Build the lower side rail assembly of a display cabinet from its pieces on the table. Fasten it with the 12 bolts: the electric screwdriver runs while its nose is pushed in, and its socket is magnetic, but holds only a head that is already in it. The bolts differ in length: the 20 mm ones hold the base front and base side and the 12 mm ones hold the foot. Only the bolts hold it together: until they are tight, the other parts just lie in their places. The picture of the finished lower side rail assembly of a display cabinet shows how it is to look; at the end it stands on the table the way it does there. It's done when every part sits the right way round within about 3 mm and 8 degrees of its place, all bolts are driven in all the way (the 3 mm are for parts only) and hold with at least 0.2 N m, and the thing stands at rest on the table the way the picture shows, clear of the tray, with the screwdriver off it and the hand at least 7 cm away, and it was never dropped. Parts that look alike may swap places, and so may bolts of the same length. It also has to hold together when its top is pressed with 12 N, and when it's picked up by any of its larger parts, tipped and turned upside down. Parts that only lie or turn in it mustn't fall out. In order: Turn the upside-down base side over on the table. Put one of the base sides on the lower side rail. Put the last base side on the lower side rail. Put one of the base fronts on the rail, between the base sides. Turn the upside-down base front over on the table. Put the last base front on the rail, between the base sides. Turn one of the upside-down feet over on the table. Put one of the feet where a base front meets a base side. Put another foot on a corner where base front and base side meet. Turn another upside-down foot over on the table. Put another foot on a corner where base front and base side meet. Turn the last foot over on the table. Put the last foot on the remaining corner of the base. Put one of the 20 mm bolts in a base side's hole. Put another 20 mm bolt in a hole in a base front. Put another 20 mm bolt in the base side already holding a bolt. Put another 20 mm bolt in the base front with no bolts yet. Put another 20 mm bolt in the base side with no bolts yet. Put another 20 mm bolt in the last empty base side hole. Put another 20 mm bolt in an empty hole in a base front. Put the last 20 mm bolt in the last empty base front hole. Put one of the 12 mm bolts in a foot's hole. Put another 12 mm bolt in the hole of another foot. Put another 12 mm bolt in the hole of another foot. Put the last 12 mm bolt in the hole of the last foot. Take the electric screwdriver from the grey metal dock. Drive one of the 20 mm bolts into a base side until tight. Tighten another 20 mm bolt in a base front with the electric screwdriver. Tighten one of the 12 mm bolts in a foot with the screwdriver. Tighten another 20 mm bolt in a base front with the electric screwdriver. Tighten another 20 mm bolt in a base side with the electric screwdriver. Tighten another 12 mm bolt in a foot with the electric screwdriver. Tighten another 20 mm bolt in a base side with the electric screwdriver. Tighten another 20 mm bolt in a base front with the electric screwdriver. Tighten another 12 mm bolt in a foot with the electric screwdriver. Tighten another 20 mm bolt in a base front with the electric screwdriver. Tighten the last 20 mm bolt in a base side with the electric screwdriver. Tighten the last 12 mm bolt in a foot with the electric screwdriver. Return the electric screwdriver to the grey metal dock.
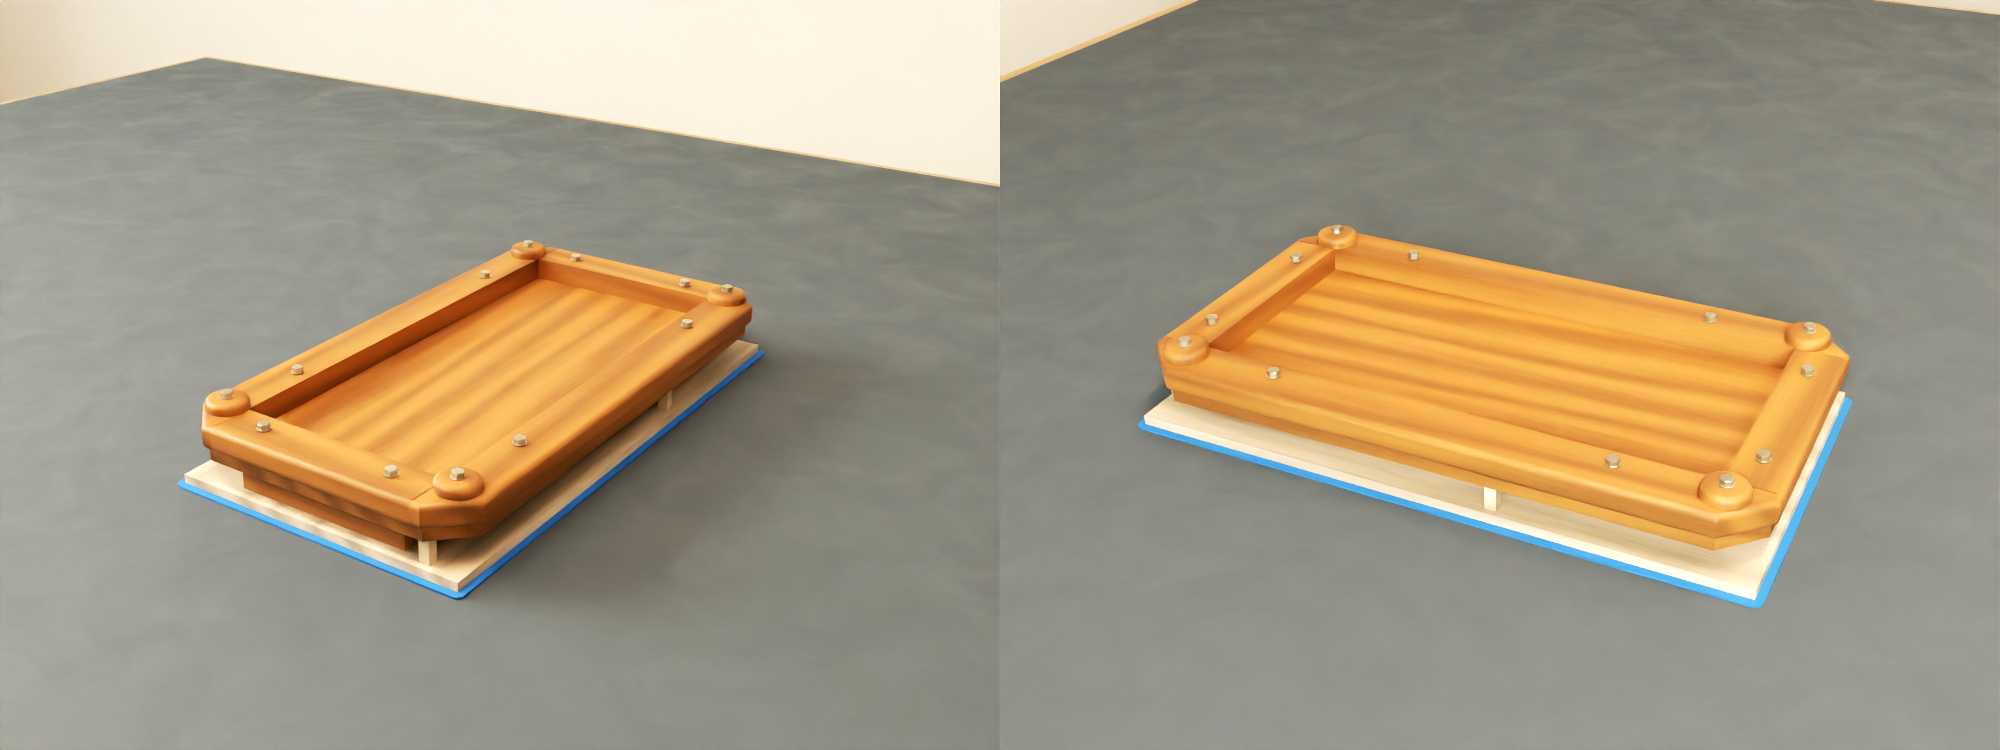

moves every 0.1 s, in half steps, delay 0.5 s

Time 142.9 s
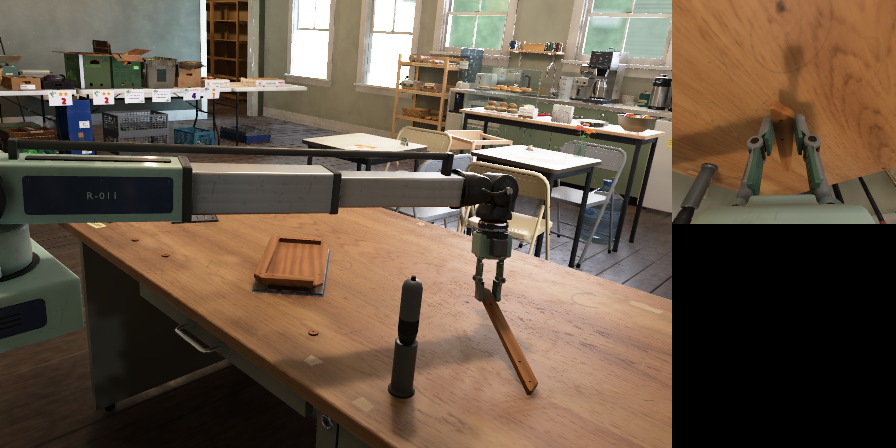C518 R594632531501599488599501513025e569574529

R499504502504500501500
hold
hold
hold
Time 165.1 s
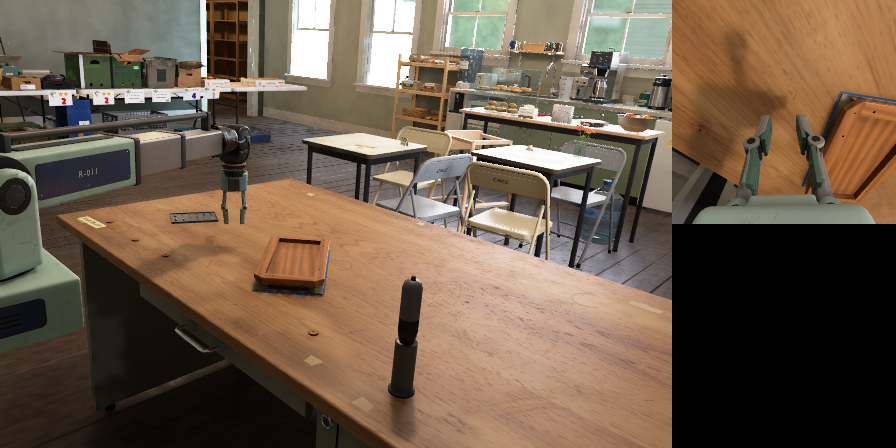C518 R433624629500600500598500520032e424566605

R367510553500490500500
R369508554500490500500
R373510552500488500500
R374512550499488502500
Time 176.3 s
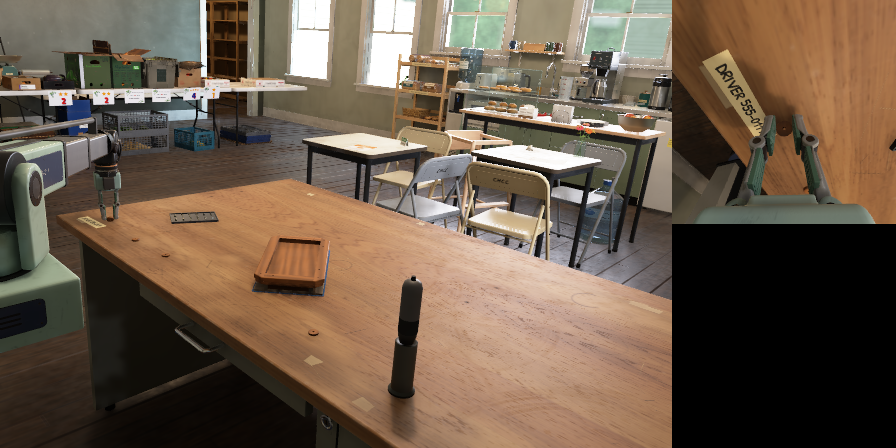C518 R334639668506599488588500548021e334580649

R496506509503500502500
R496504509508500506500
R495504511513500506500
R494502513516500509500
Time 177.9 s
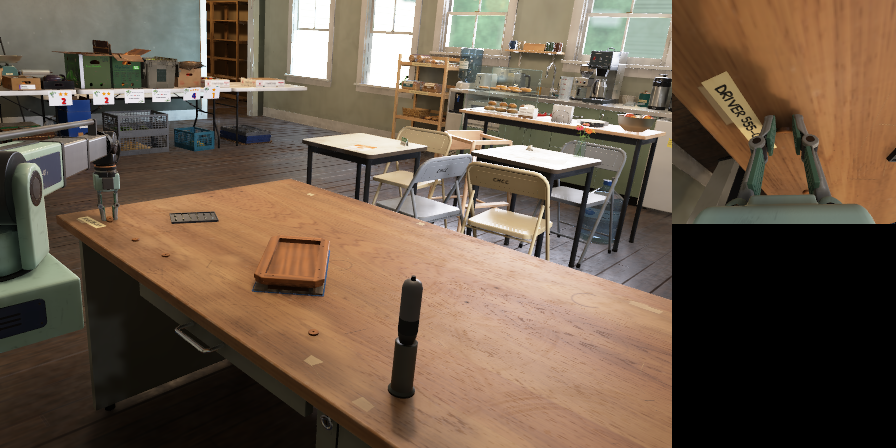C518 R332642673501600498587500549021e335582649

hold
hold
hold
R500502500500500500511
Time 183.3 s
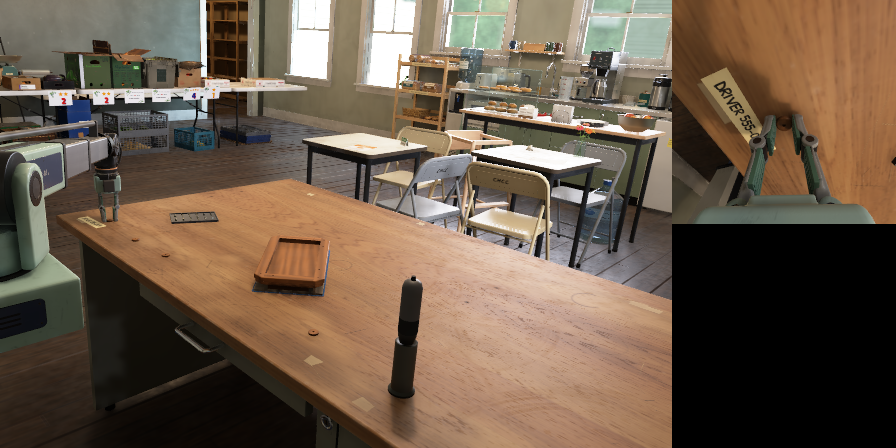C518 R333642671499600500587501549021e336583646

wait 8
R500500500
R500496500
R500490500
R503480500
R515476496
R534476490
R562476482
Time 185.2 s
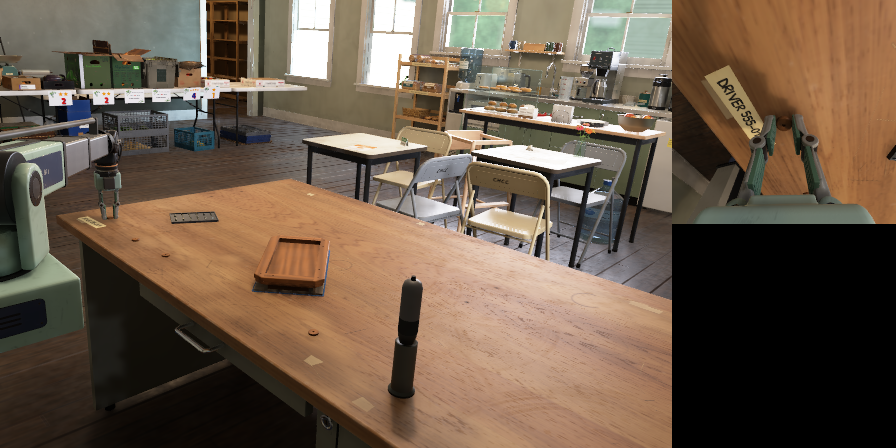C518 R334639671500600500587501549021e338580646

R629484459
R628488458
R628490458
R628490458
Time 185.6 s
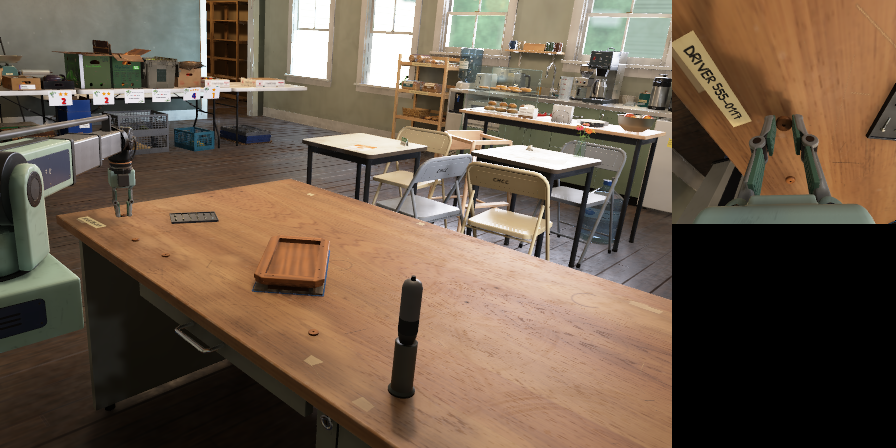C518 R350635666499600500587501549021e352576641

R629490459
R629490459
R630490457
R630490457
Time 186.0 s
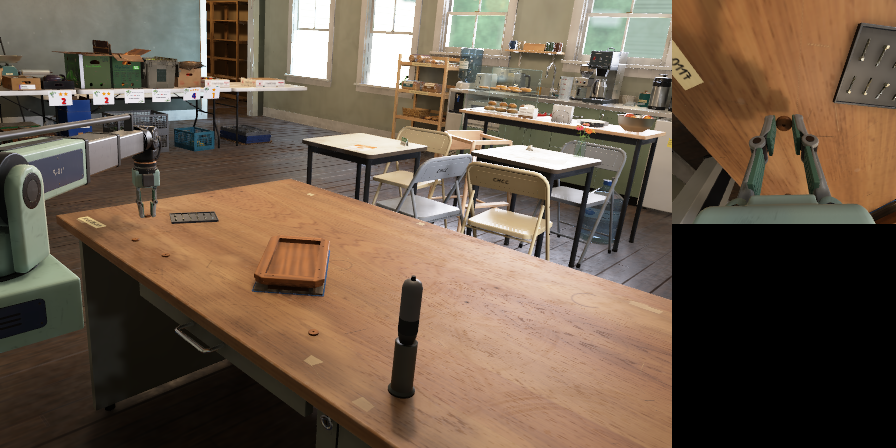C518 R371633660499600500587501549021e370574634

R628490458
R628492458
R626496457
R629498456
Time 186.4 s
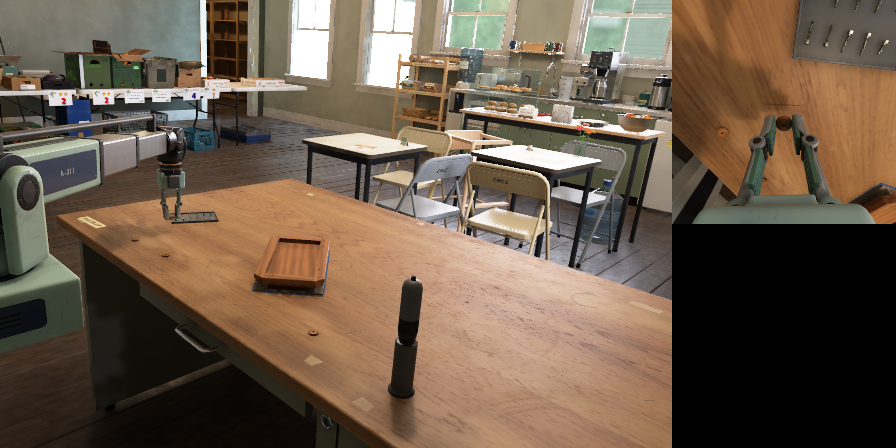C518 R394631653499600500587501549021e388573628

R629498456
R629496456
R629494459
R629492459
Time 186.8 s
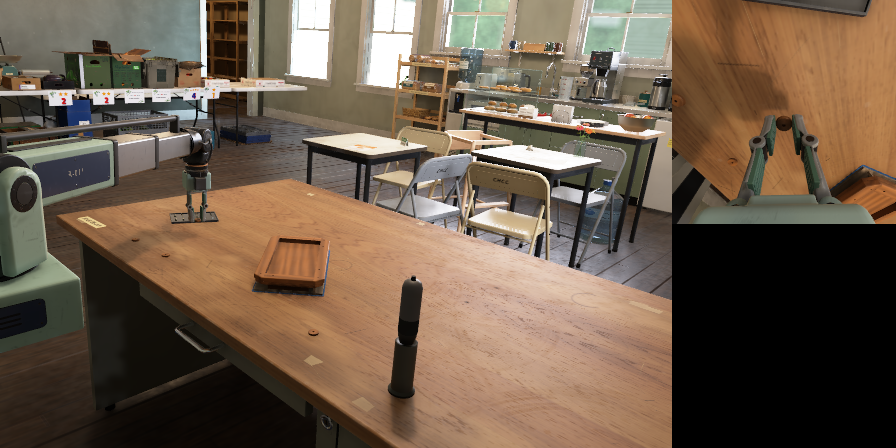C518 R412630647499600500587501549021e406572622

R628492461
R628494461
R629496459
R619502464
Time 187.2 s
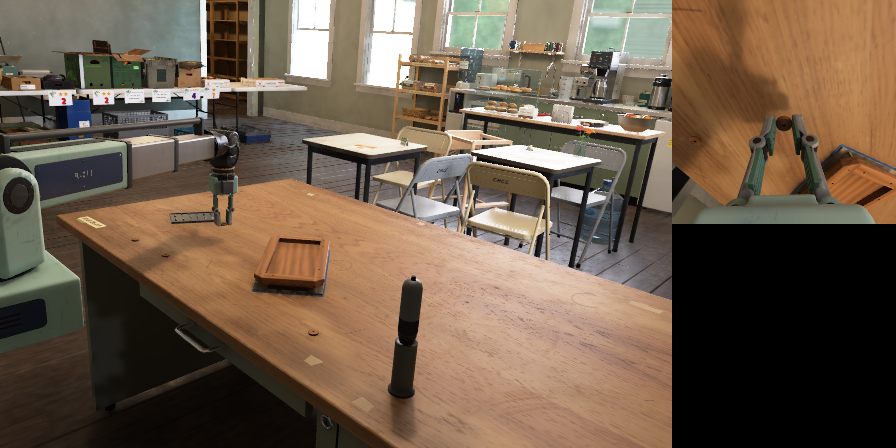C518 R433629640499600500587501549021e424571615

R601506468
R569512478
R541516487
R519514494
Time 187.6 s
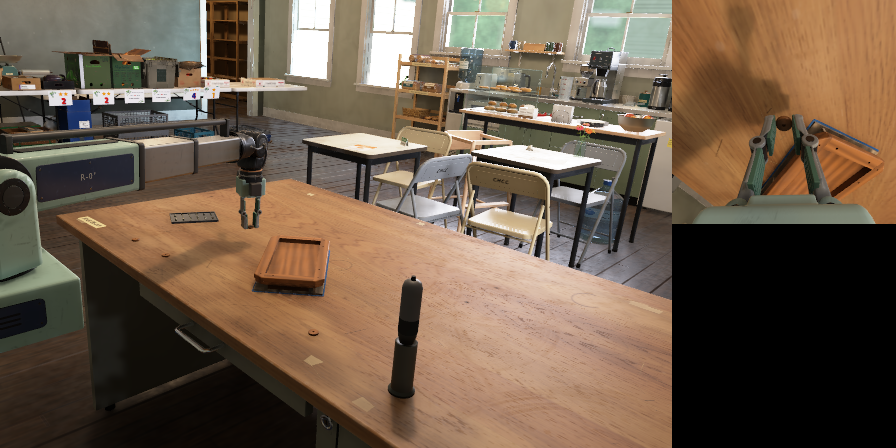C518 R454628634499600500587501549021e442570610

hold
hold
hold
hold
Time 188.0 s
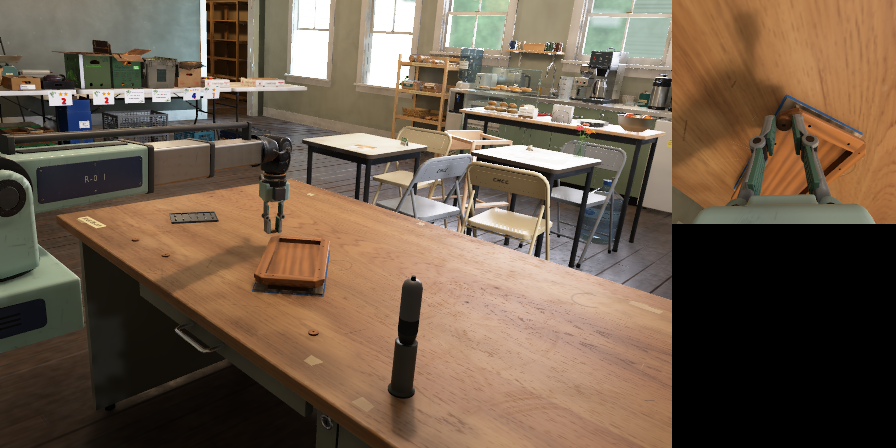C518 R467630629499600500587501549021e454572607

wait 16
R500502500
R500504500
R500508500
R502510501
R502510501
hold
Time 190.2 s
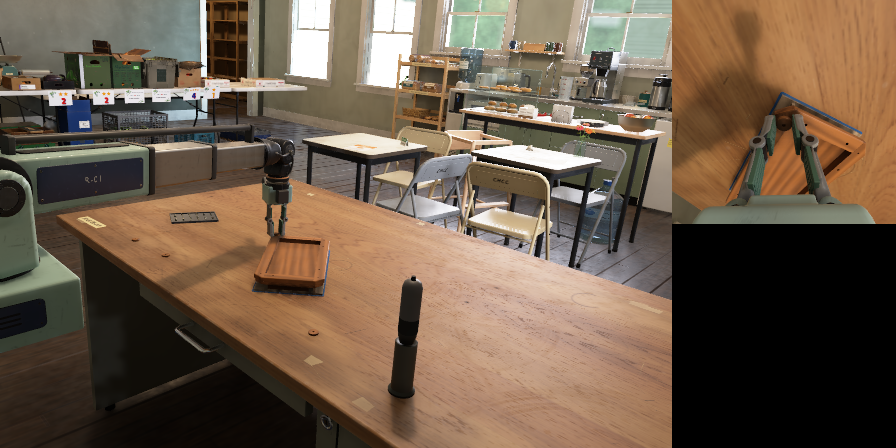C518 R468631629500600499587501549021e455573607

R500504500
R500502500500500500514
hold
hold
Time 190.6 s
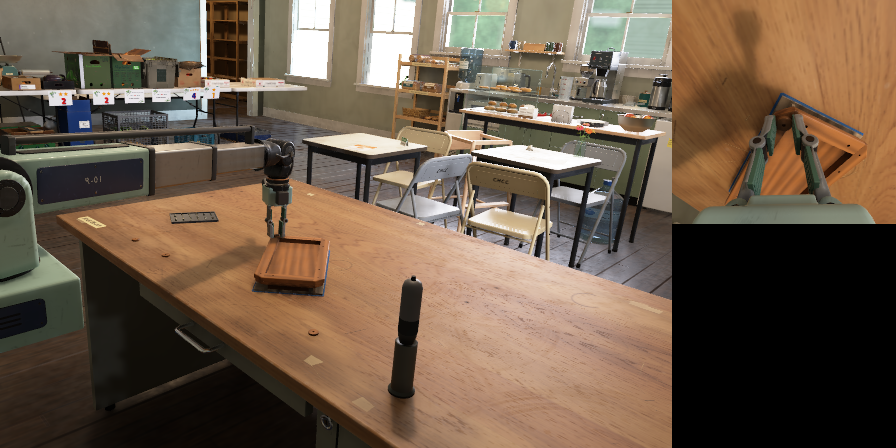C518 R468632629500600499587501549021e455574607

hold
R498502499500500500488
hold
hold
hold
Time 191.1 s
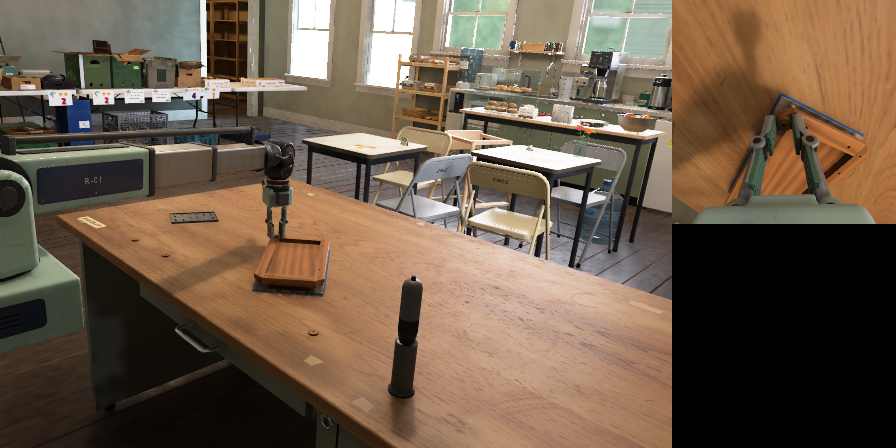C518 R468633629500600499587501549035e455574607

hold
hold
hold
R500502500
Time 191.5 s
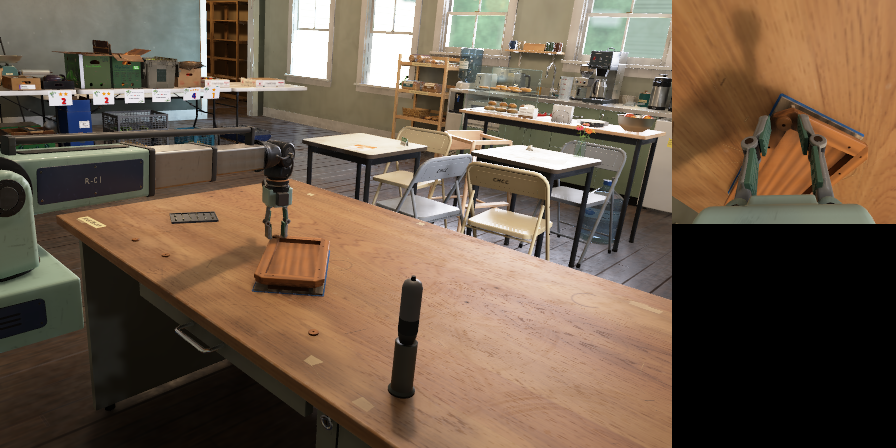C518 R468633629500600500587500549035e455574607

hold
hold
hold
hold
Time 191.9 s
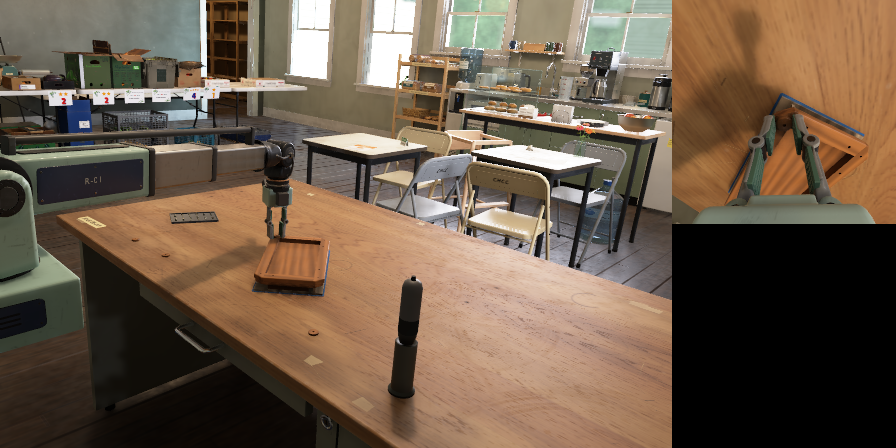C518 R468633629500600500587500549023e455574607

hold
R500502500500500500506
hold
hold
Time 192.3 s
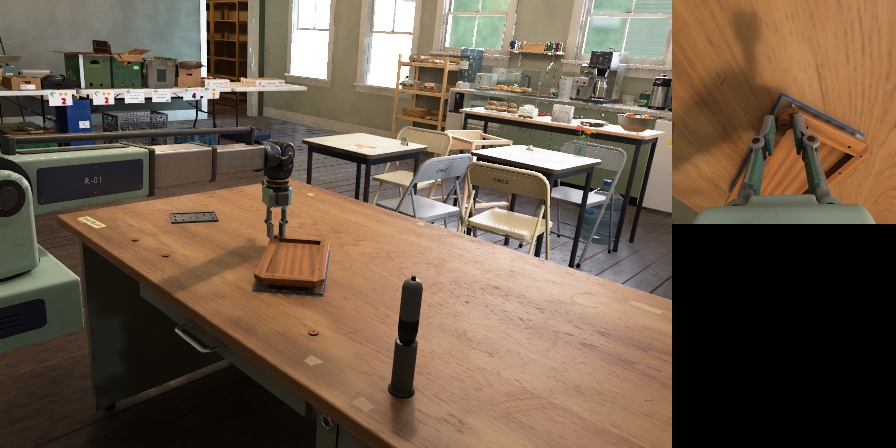C518 R468633629500600500587500549023e455574607

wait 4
R502500501
R502494501
R502486501
R500478500
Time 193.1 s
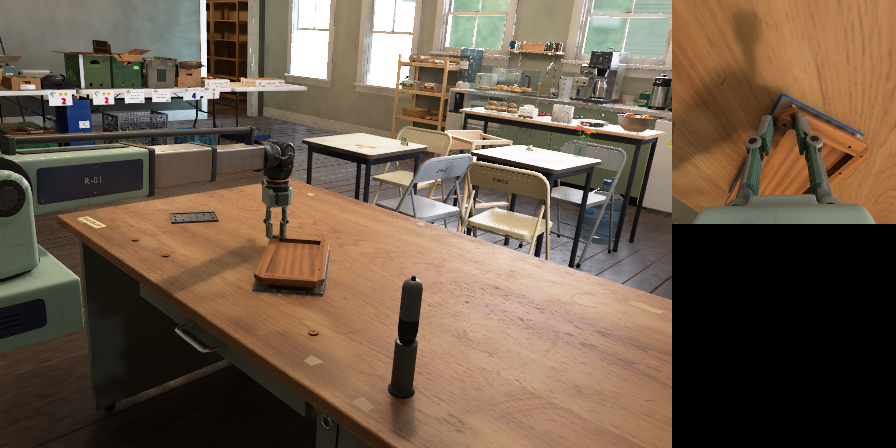C518 R468633629500600500587500549029e455574607

R498476499
R498480499
hold
hold
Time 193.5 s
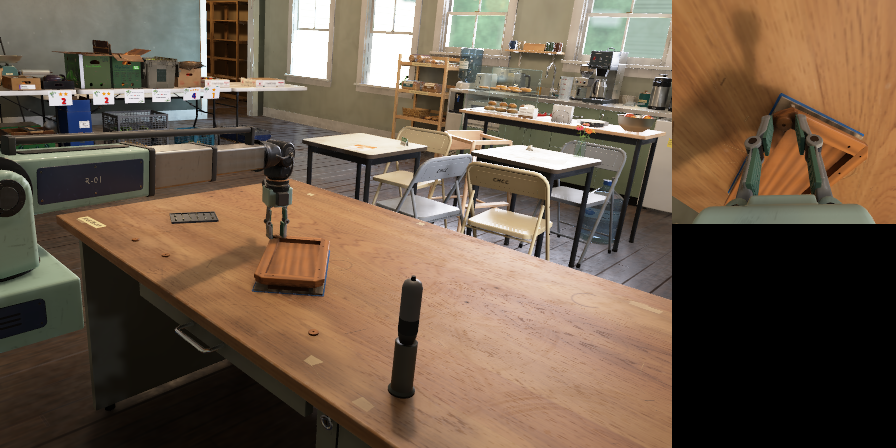C518 R468632629500600500587500549029e455573607

hold
hold
hold
hold
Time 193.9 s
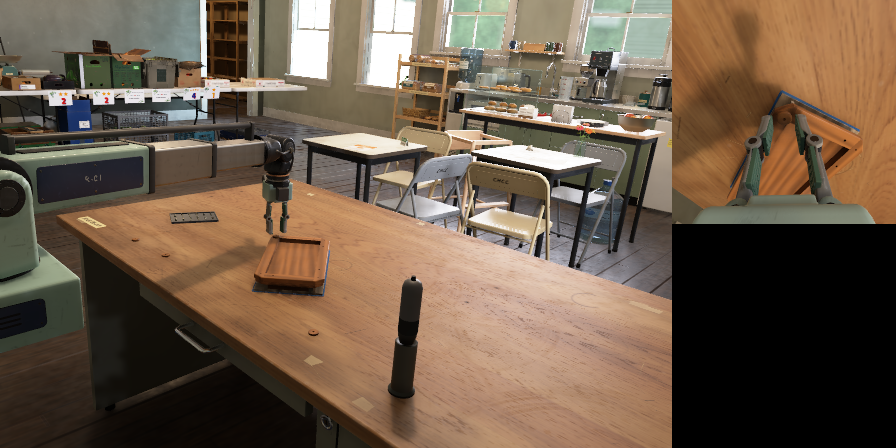C518 R468629629500600500587500549029e455571607

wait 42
R500496500
R497494500500500500503
R482490502
R460486504
R426490504
R396498505
R376506503
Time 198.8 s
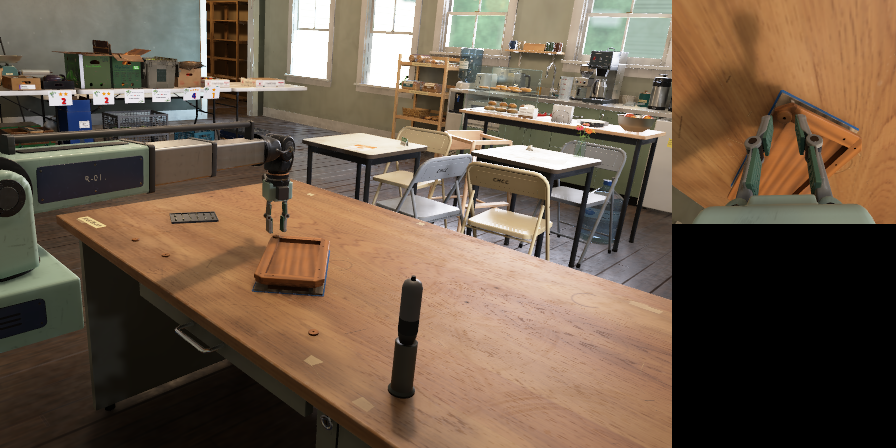C518 R468628629500600500587500549031e455570607

R366510503
R364510499
R364510499
R362512501
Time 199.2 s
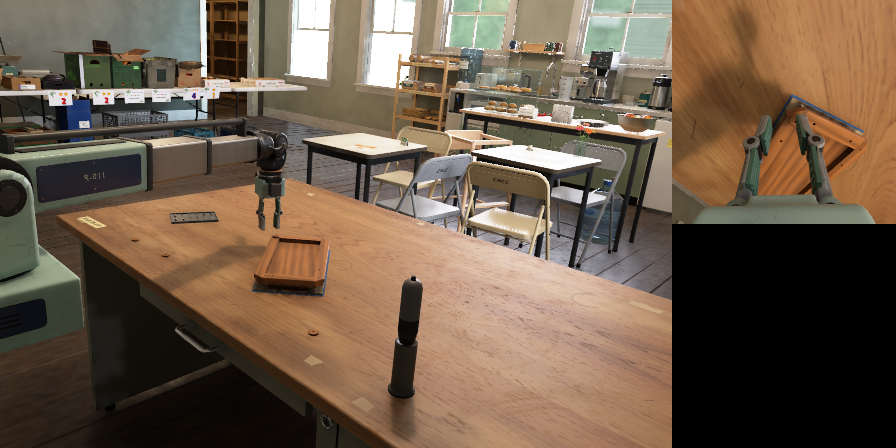C518 R459627630500600500587500549032e446569607

R361514502
R360514504
R362512505
R363512506
